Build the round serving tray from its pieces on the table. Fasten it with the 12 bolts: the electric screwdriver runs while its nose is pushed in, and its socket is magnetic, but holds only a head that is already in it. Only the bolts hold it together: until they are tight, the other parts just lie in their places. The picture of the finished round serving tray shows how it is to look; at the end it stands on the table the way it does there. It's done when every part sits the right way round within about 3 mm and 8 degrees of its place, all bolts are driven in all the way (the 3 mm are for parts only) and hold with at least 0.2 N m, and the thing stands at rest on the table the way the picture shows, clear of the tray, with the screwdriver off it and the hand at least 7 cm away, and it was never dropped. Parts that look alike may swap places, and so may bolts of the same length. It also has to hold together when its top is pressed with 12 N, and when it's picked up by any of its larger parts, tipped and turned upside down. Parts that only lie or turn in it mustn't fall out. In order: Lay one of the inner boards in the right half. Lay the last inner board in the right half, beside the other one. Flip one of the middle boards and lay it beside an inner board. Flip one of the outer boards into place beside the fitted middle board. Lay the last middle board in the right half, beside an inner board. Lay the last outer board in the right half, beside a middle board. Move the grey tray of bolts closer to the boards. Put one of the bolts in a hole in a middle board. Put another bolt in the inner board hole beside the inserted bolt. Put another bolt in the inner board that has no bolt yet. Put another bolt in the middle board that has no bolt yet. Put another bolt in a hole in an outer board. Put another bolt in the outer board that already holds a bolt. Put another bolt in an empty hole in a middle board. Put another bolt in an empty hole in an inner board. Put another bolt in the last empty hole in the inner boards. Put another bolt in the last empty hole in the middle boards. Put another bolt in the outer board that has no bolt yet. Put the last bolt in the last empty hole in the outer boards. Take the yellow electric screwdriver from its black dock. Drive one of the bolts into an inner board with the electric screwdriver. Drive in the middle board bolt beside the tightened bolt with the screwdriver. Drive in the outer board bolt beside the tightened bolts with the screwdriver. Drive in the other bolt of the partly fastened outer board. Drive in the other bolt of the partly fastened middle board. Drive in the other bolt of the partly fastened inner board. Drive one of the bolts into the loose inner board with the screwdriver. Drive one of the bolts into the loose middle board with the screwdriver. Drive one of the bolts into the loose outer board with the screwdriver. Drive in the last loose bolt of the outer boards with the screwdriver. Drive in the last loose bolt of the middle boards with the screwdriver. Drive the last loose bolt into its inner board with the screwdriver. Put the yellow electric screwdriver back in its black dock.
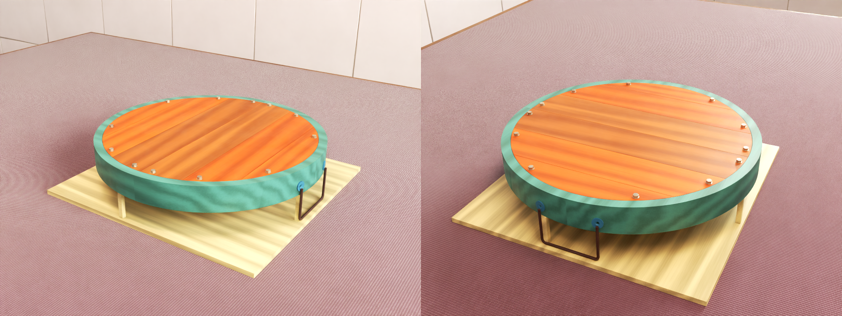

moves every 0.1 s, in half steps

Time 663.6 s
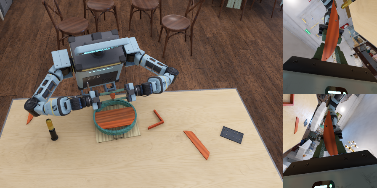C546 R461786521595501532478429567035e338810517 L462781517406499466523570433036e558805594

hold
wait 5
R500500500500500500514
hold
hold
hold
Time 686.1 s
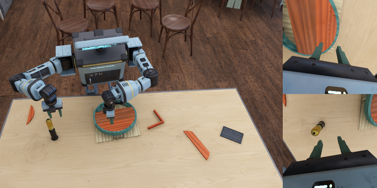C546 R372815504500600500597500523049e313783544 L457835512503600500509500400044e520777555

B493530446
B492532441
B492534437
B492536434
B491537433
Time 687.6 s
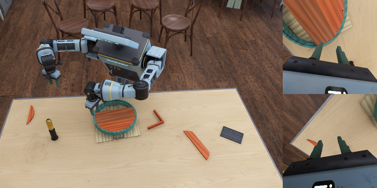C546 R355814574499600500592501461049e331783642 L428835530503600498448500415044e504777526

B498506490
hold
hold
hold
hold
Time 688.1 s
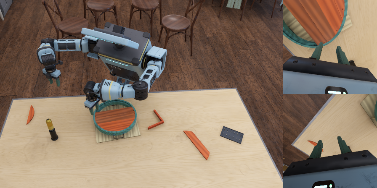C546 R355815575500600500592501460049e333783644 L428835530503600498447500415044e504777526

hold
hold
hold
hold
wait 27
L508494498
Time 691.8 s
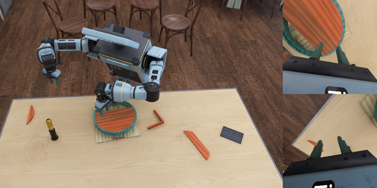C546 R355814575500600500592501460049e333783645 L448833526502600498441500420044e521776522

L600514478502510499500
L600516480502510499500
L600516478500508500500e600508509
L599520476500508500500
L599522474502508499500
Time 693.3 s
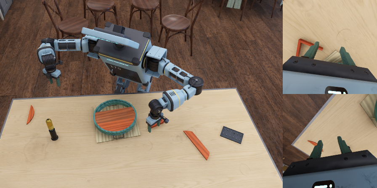C546 R355814575500600500592501460049e333782645 L530849507501600500424501435069e593786548

L595520477499506498500
L596518479500506500500
L597518476500506500500
L599520476500508500500
L600520478500508500500
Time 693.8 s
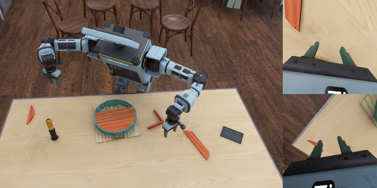C546 R355815575500600500592501460049e333782645 L557854500500600500420500440069e602788561

L600518480500508500500
L600518478500508500500
L601520475500506500500
L599522476500508500500
L593524477499508498500
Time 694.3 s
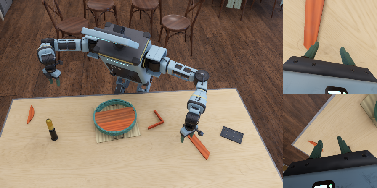C546 R355815575500600500592501460049e333782645 L585860494500600501416500446069e605788566

L586522482499508498500
L579520484500508500500
L570518484498508501500
L561518487500506500500
L549518488499504498500
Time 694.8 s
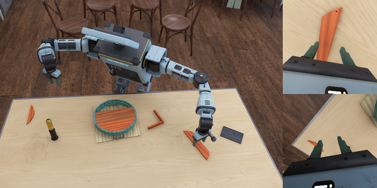C546 R355814575499600500592501460049e333782645 L604865490499600501412500452069e604789564

L535520492
L522522496
L512516499
L504508499
hold
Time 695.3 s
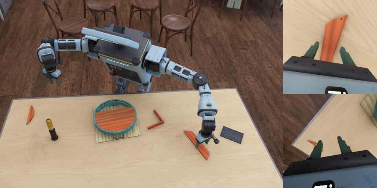C546 R355814575499600500592501460049e333782645 L609869489500600501412500452069e603790562

hold
hold
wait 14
L500502500
L500512500
L499526498
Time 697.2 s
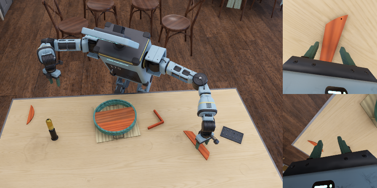C546 R355814575499600500592501460049e333782645 L608871489500600500412500452069e602790562

L499528498
L500522500
L500512500
hold
hold
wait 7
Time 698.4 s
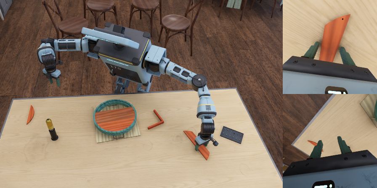C546 R355815575499600500592501460049e333782645 L608875489500600500412500452069e601791560

L500500500501500502472
hold
hold
hold
hold
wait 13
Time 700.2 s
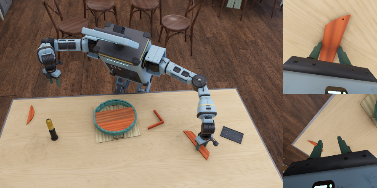C546 R355815575499600500592501460049e333782645 L608875489499600501412500452052e601791560

L500486500
L498460499
L489436497500496500500
L471420494498486501500
L451420497500476500500
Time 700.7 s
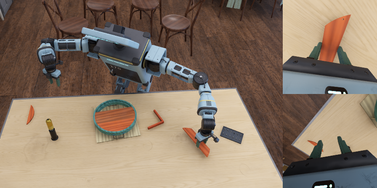C546 R355814575499600500592501460049e333782645 L605862488499600500415499448052e603789563

L431432507500470500500
L415448514498470501500
L408460520498472501500
L407472524501474502500
L402480530501476502500
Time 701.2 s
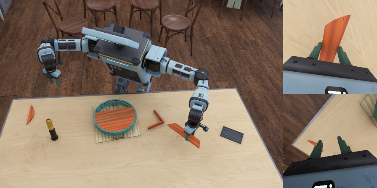C546 R355815575499600500592501460049e333782645 L583848492500600498432499427052e605786567

L403486532501476502500
L404488534501478502500
L406490535501480502500
L406490542501480502500
L408490543501480502500
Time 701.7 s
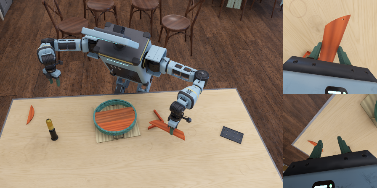C546 R355815575499600500592501460049e333782645 L556845502500600497448498414052e604787564

L411494544501480502500
L411496546501480502500
L411498546499480502500e478500467
L411500546499480502500
L411500546501482502500
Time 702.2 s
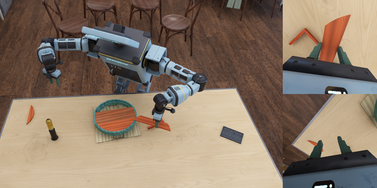C546 R355814575499600500592501460049e333782645 L532844515500600496466496406052e599787556

L412502548500482500500e460504447
L412498548500482500500
L412498550501482502500
L411502553501480502500
L411504553499480502500e427504440
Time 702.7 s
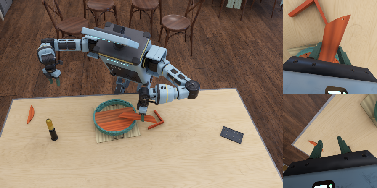C546 R355814575499600500592501460049e333782645 L508844528500600496483496402052e584790540

L412504556499480502500
L415502558501480502500
L416504555501480502500
L418508557501480502500
L419508559499480502500e392508464
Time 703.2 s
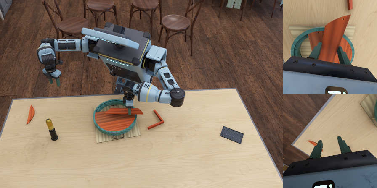C546 R355814575499600500592501460049e333783644 L484845544500600495502495400052e558792526

L425510559499478502500
L435512556501478502500
L448516550501482502500
L456518544499484502500
L467522538501488502500
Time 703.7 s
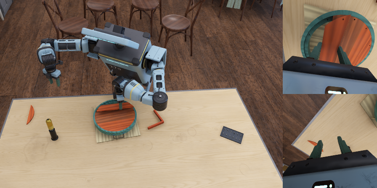C546 R355814575499600500592501460049e333783644 L467849558500600493520493402052e533796521

L480526531
L491526521
L499522513
L502514506
L501506502
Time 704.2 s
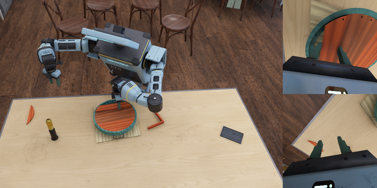C546 R355814575499600500592501460049e333783644 L465855563500600494523494403052e527801522

hold
L500500500
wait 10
L500498500
L500500500
L500502500
L500504500
L500504500
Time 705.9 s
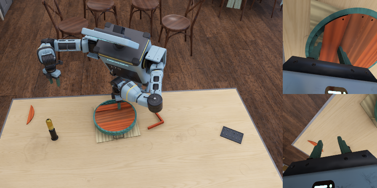C546 R355815575499600500592501460049e333783644 L465856563500600494522494403052e527801522

hold
L501502504
L499500504
L499500504
L497500503
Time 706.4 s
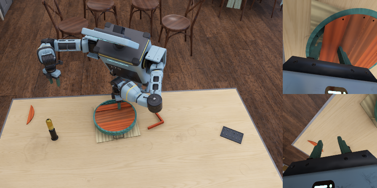C546 R355815575499600500592501460049e333783644 L465856564500600494522494403052e527802522

L498500501502500501500
L500500500506500500500
L500502500507500502500
L500502500507500502500
L501502498506500500500
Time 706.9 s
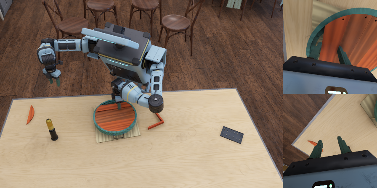C546 R355815575500600500592501460049e333783644 L465857564499600499523499403052e529803522

hold
hold
L500500500
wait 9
L500500500500500500514
L500500500500500500509
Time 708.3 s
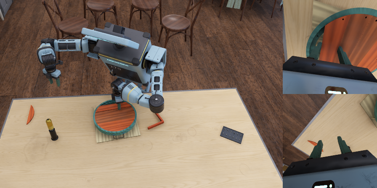C546 R355815575499600500592501460049e333783644 L465857564499600500523500403054e530803522

hold
hold
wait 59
R493508498500494500500 L501480498
R481518493500484500500 L503454495e503466495
R463536488500478500500 L516438483
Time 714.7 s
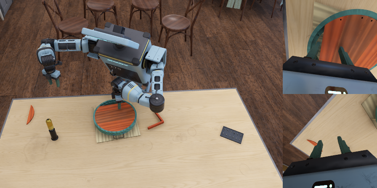C546 R354816574500600500594501465049e333783645 L465852563499600500523500403061e530800522

R444552481500478500503 L536430465500498500500
R435562477500478500500 L552436450500496500500
R432562474500480500500 L562448441
R432564474500482500500 L567460435499498498500
R434566473498484501500 L568466431499496498500
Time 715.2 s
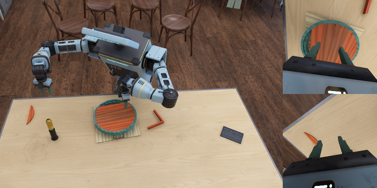C546 R336833568500600501599500484052e333789643 L479836550499600500525500403061e552790524

R432566472498484501500 L566468427
R430564474498484501500 L566472427500498500500e585480534
R432562474498484501500e508514471 L567474429500496500500
R434562473499484502500 L566476431499496498500
R438558474499486502500 L566476431
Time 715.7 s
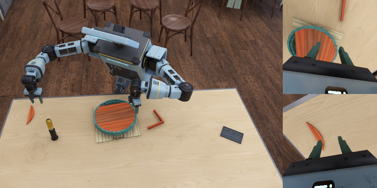C546 R317850561500600500600500500052e335794636 L497828530499600500528500404061e574784533

R444562481500486500500 L568480431499496498500
R451552481498488501500 L567474429
R458546485498488501500 L565474429500496500500
R468540488499490502500 L562476432500496500500
R474534491501492502500 L559478437498496499500
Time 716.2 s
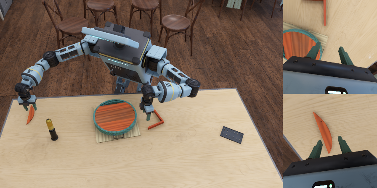C546 R305864557500600500599500511052e339800625 L516822511499600501531501405061e585784541

R483528492 L553482445498496499500
R493522496 L545484454
R498514499 L538488464499496498500
R499506498498500501500 L529490471499494498500
L518494482
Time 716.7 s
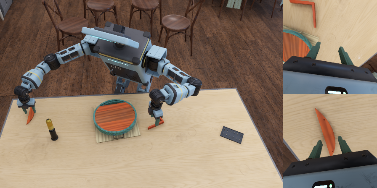C546 R303870556500600500599500513052e341802621 L527818499499600500535500406061e587783543

hold
L501500498
L499500498500498500500
hold
hold
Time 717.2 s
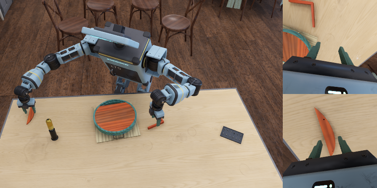C546 R303869556500600500599500513052e341802621 L528817498499600500536500407061e587783543

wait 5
R499502502
R499514502
R499526502
R499526502
R501518502
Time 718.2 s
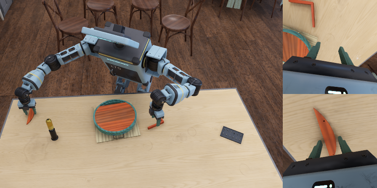C546 R302874556500600500599500513052e342804621 L528818498499600500536500407061e587783543

hold
R500502500
hold
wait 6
R500500500500500500472
hold
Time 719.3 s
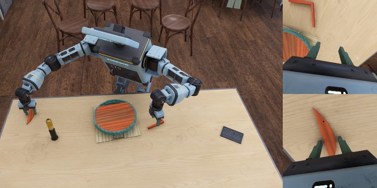C546 R302875556500600500599500513048e342804621 L528817498499600500536500407061e587783543

hold
hold
hold
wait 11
R500484500
R501458502
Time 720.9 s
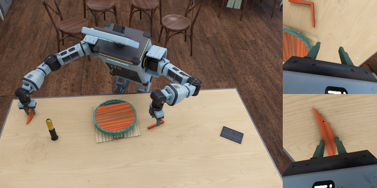C546 R302874556500600500599500513035e342804621 L528818498499600500536500407061e587783543

R509434504500494500500
R523420502499482498500
R540424501499472498500
R555440505498466501500
R571452507498464501500
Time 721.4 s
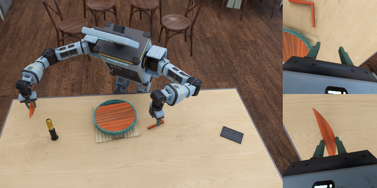C546 R311855557499600498595501532035e337796630 L528818498499600500536500407061e587783543

R583460507499464498500
R594470508499464498500
R598476509498464499500 L500500500
R599480511499466498500
R598484514499470498500e495490512
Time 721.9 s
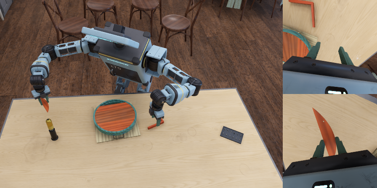C546 R336846559500600497579502561035e334794638 L528817498499600500536500407061e587783543

R599488513499472498500 Le502498501
R601490513499472498500
R603494510498472501500
R603500510498472501500
R602498508500472500500
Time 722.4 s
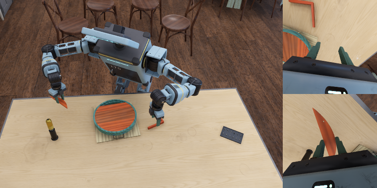C546 R364844563501600495560503580035e334793637 L528817498499600500536500407061e588783543

R602498508500474500500
R603498510498474499500
R601496513498474499500
R604498514500474500500e520500446
R603500512500474500500
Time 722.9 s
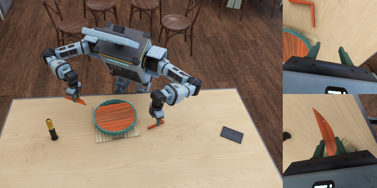C546 R392843566501600495538505593035e338794625 L528817498500600500536500407061e588783543

R603500510498474501500
R601504511498474501500
R601504511498474501500
R601506511498472501500
R600508509498472501500e559504423
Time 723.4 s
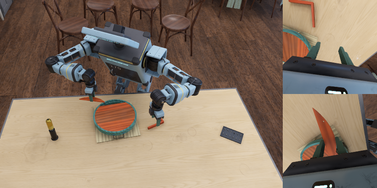C546 R421844569502600493513507599035e350797605 L528817498500600500536500407061e588783543

R600510509498470501500
R595510510499470502500
R586510509499472502500
R573516506498474501500
R557518504498476501500
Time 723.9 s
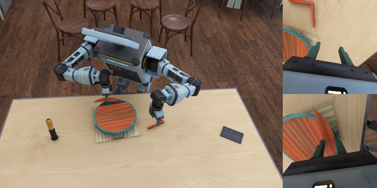C546 R445848571502600492485508599035e368799587 L528817498499600500536500407061e587784543

R543520504500484500500
R530524504500492500500
R520526505
R509524502
R501516502
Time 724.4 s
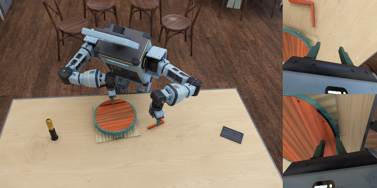C546 R453854572502600492477508597035e375803584 L528817498499600500536500407061e587784543

hold
R500500500
hold
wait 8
R500502500499500498500
hold
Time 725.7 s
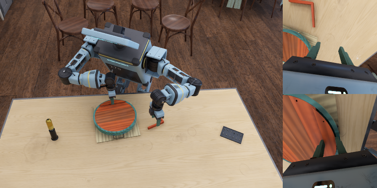C546 R453855572503600492478509597035e375803584 L528817498499600500536500407061e587784543

R501504502
R501506502
R500508500
R500506500
R499502502
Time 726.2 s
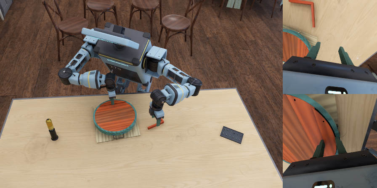C546 R453856572503600492478509597035e375804585 L528817498499600500536500407061e587784543

R499502504
R500502506
R500502506
R500502506502500501500
R499502504506500500500
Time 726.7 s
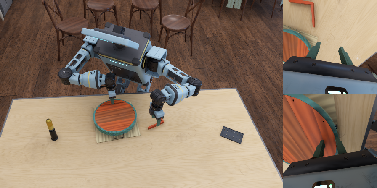C546 R453856573502600493478508597035e375804585 L528818498499600500536500407061e587784543

R499502502509500502500
R501502502509500502500
R501504502509500502500
R502504501507500502500
hold
